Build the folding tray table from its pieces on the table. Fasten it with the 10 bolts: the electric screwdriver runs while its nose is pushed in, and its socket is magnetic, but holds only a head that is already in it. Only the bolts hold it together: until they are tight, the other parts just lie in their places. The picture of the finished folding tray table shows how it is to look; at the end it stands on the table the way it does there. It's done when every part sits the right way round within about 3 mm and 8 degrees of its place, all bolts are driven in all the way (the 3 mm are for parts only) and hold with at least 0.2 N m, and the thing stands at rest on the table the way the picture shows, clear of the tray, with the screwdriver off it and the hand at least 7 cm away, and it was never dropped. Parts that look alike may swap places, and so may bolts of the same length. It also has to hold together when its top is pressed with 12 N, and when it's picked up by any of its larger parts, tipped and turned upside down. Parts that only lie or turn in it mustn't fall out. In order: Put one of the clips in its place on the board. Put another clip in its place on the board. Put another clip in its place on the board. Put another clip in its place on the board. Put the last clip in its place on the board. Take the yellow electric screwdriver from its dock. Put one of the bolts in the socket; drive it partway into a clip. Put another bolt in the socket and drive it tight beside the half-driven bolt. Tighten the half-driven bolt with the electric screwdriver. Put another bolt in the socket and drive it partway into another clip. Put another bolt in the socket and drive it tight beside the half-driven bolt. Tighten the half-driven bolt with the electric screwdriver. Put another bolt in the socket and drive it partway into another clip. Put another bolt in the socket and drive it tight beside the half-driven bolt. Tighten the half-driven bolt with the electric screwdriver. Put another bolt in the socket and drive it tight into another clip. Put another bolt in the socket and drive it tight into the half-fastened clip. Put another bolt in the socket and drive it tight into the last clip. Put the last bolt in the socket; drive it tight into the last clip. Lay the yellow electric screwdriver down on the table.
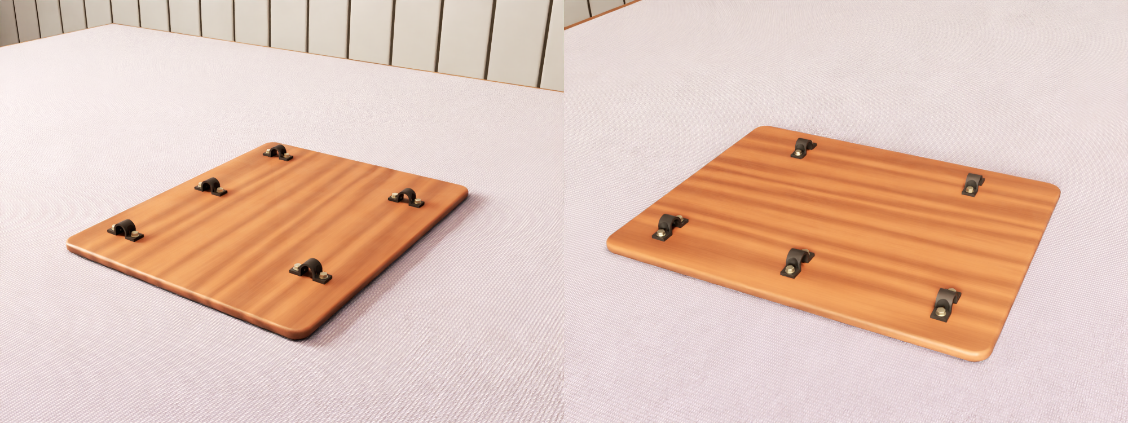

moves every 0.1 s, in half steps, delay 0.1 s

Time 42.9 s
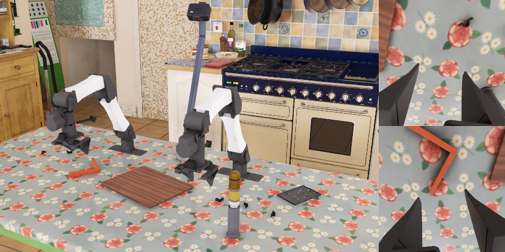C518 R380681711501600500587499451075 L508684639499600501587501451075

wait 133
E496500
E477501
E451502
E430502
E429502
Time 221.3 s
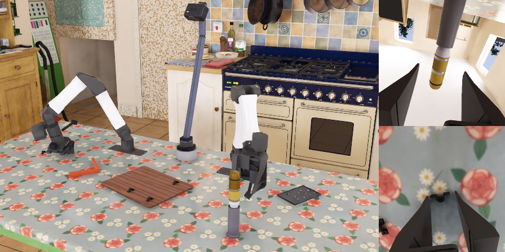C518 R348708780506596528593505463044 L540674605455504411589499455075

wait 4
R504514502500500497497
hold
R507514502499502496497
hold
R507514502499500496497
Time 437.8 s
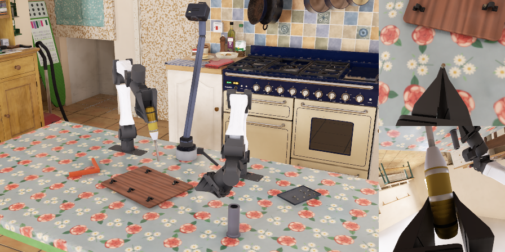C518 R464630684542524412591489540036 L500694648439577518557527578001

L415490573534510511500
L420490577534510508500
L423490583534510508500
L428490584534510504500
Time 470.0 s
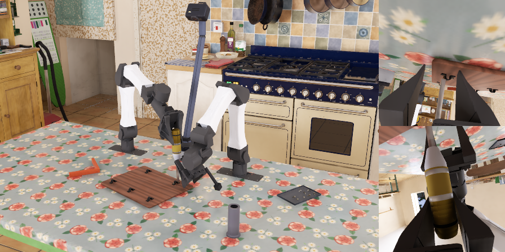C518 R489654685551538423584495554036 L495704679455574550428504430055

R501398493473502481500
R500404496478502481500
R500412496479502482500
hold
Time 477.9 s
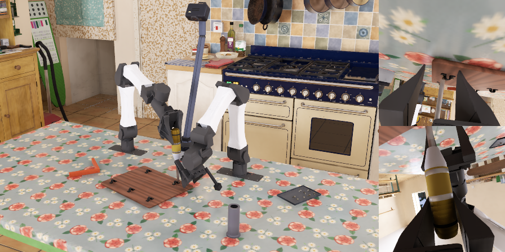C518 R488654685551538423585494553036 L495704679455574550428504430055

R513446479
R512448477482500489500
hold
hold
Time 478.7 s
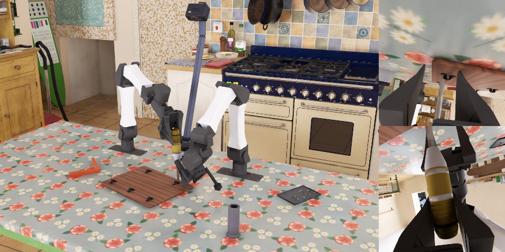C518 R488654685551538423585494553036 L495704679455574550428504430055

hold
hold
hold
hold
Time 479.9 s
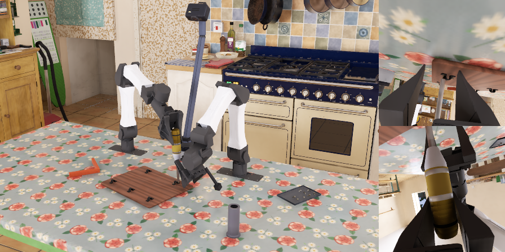C518 R488654685551538423585494553036 L495704679455574550428504430055

hold
R511436482481500487500
R507412487475500484500
R501400490474502482500
R501404493
R500408491475500484500
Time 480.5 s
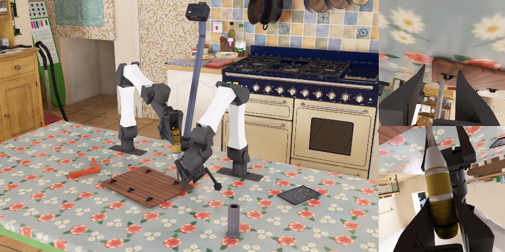C518 R488654685551537422585494553036 L495704679455574550428504430055

R502410492
R504416491477500483500
R506426485478502485500
R508432482479502487500
R508436482480500486500
R509438479
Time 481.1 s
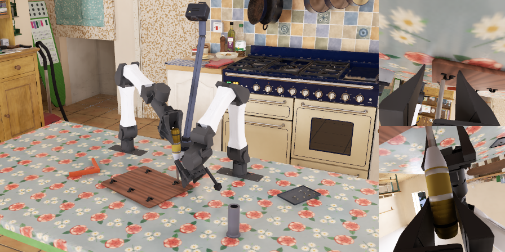C518 R488654685551537422585495553036 L495704679455574550428504430055

R512440480481500487500
R511442478
R511444478
R513444479
R513448479482500489500
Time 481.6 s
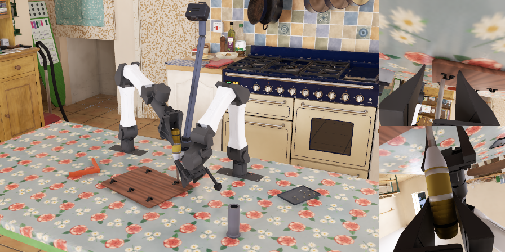C518 R488654685551538423585494553036 L495704679455574550428504430055

hold
R510448476
hold
hold
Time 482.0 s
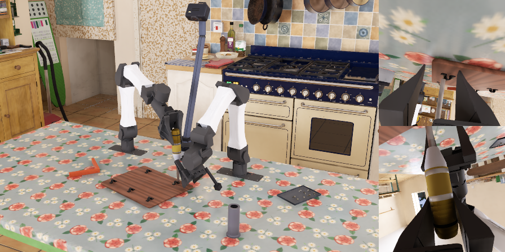C518 R488654685551538423585494553036 L495704679455574550428504430055

hold
hold
hold
R512450480
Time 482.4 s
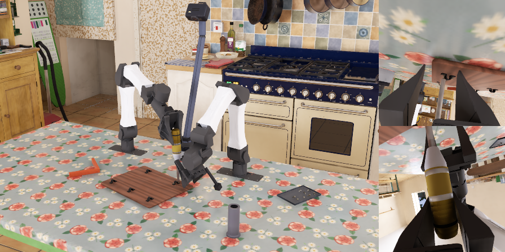C518 R488654685551538423585494553036 L495704679455574550428504430055

hold
hold
hold
hold
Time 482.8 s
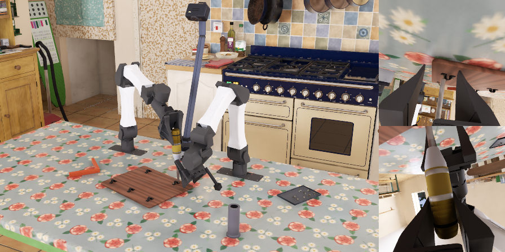C518 R488654685551538423585494553036 L495704679455574550428504430055

hold
hold
hold
hold
hold
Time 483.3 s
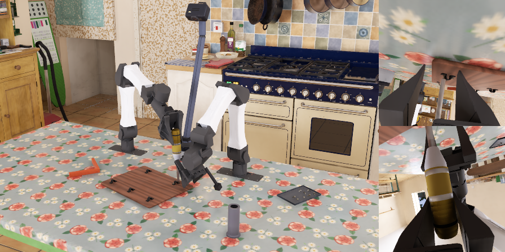C518 R488654685551538423585494553036 L495704679455574550428504430055

hold
hold
hold
hold
hold
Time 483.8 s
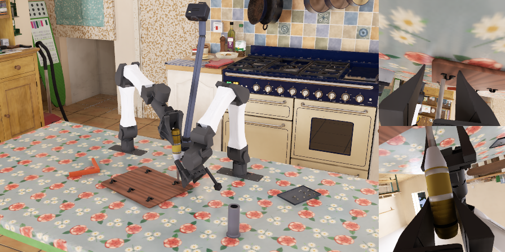C518 R488654685551538423585494553036 L495704679455574550428504430055

R512442480
R512432480480502488500
R513426481478502489500
R513420483
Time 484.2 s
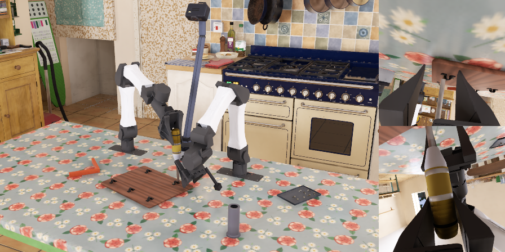C518 R489654685551538423585494553036 L495704679455574550428504430055

R516418484478500489500
R519418485
hold
R513424483478500489500
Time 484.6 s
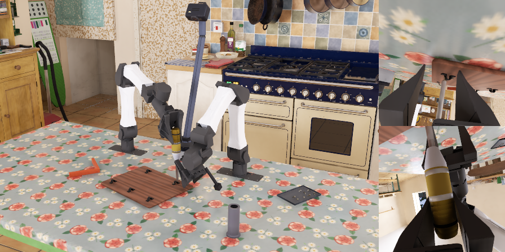C518 R489653685550538422585496553036 L495704679455574550428504430055

hold
R513426483
hold
R513428483479500487500
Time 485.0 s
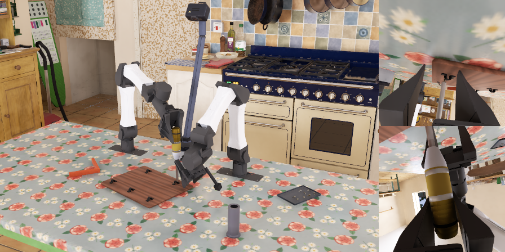C518 R489653685550538422585497553036 L495704679455574550428504430055

hold
hold
hold
hold
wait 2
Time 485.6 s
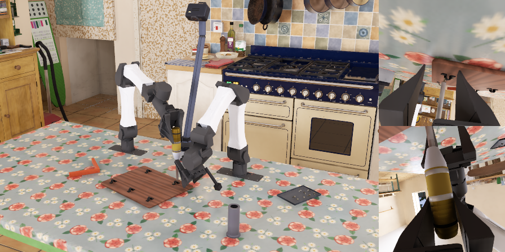C518 R489653685550538422585497553036 L495704679455574550428504430055

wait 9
R513426483478500485500
R512424484479502482500
R512424484480502481500
R510424485479502480500
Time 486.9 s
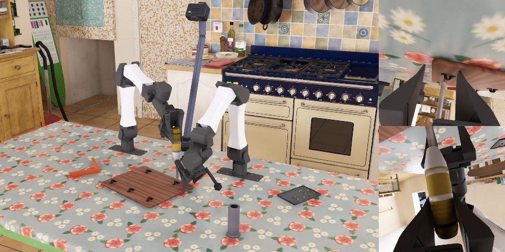C518 R489652685550538422585496552036 L495704679455574550428504430055

hold
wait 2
R510424485
hold
hold
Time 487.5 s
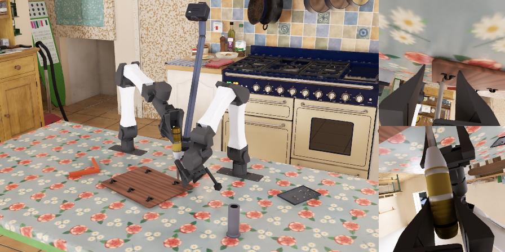C518 R489652685550538422585495552036 L495704679455574550428504430055

hold
hold
hold
hold
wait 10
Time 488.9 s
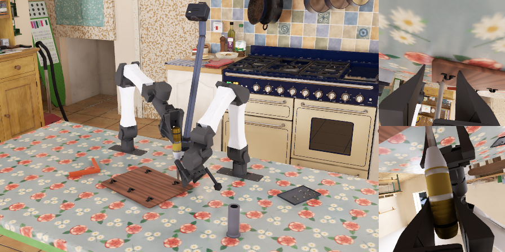C518 R489652685550538422585495552036 L495704679455574550428504430055

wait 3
R510426485
R508428486
R508432486478500485500
R507434487
R507432484480500486500
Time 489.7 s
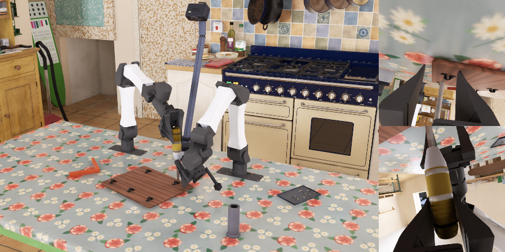C518 R489653685550538422585495552036 L495704679455574550428504430055

R511432482
hold
R512432480
R513434479
R513436479480500486500
R515440478
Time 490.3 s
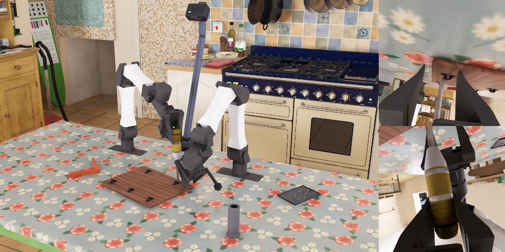C518 R489654685549539422585495552036 L495704679455574550428504430055

R515440478481500487500
R512440477
R514440476
R515444478481500487500
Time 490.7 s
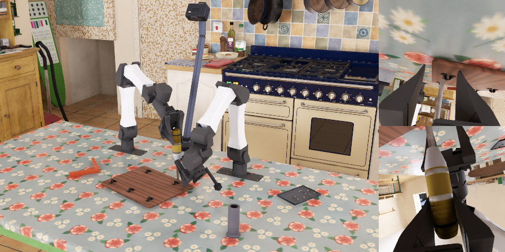C518 R489654685549539422585495552036 L495704679455574550428504430055

hold
R513442479
hold
hold
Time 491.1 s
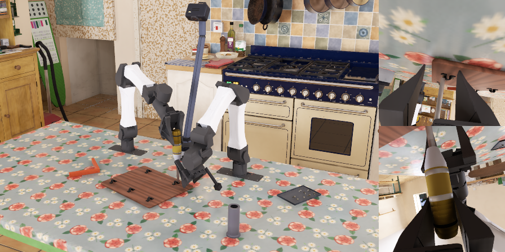C518 R489655685549540423585495552036 L495704679455574550428504430055

hold
hold
hold
hold
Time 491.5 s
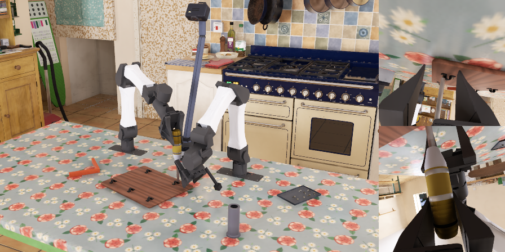C518 R489655685549540423585495552036 L495704679455574550428504430055

hold
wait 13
R512440480
R509436483
R509430488
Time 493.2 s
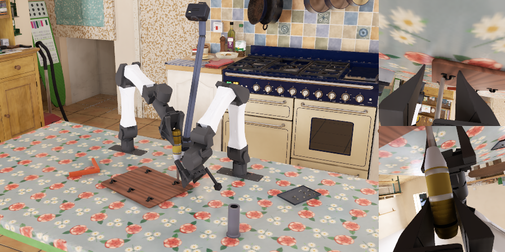C518 R489655685549540423585495552036 L495704679455574550428504430055

R506424490479500487500
R501422490
R508430489480500486500
R508436486481500487500
R510438485
R510442485482500489500
R509444483
R508446482
R508450482
R511452482485500490500
hold
hold
R511452482
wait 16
R509450483
R508444486484500488500
R506436490
R503430494483502487500
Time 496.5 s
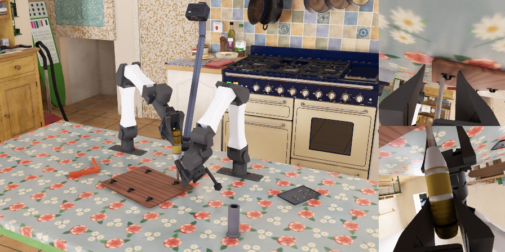C518 R489655685549540423585495552036 L495704679455574550428504430055

R504426495
R504434491
R506440485482500489500
R508442486
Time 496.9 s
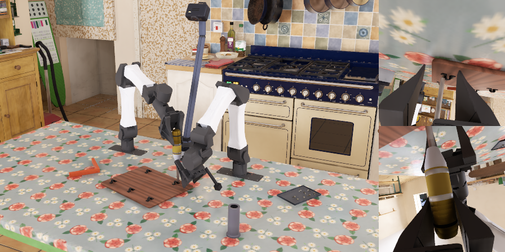C518 R489655685549540422586494551036 L495704679455574550428504430055

R508444486484500488500
R510448485485500490500
R510450485
R509452483
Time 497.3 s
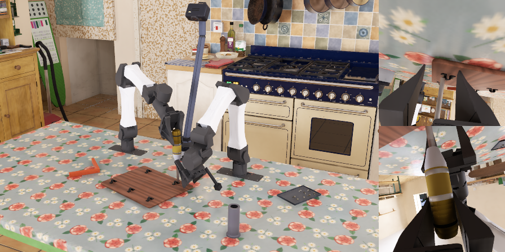C518 R489655685549540423586495552036 L495704679455574550428504430055

R509454483
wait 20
R508450486
R505442488
R505436493484500488500
R503428496483500487500
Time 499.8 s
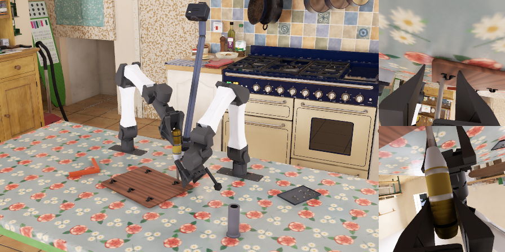C518 R489655685549540423586495551036 L495704679455574550428504430055

R502432492
R507440487484500488500
R508444486
R508448486485500490500
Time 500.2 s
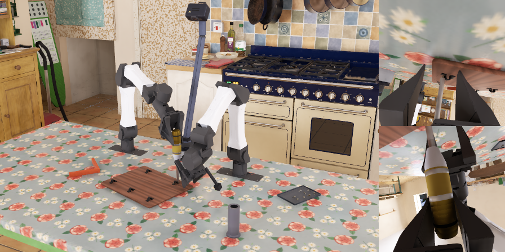C518 R489655685549540423586495551036 L495704679455574550428504430055

R510450485
R509454483
R508456482
R511458482488500491500
R511460482
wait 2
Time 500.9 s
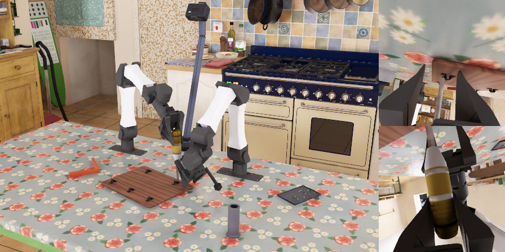C518 R489655685549540423586494551036 L495704679455574550428504430055

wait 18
R509458483
R507452487485500490500
R504444491
R503436494484500488500
R502432495483500487500
R502438492484502488500
